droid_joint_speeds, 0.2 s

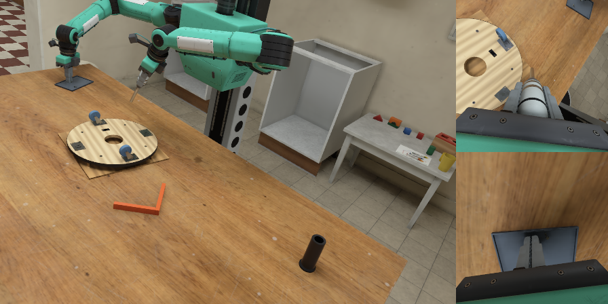R joints 65 83 -81 109 -99 76 -89, 469 -500 15, 0 0 -100, -90 -43 0, 2. L joints 114 36 -107 118 -67 53 15, 478 23 223, 0 -45 -89, -87 -44 22, 35. Torso joints 542. Base. Camera 1305 999 752, -71 -47 -52, -63 75 19

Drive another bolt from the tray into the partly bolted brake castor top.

[-0.01, 0.00, -0.01, 0.00, -0.01, -0.01, 0.00, 1.00, -0.07, -0.06, -0.09, 0.10, -0.13, -0.46, 0.41, 1.00, 0.006, 0.000, 0.000, 0.00]
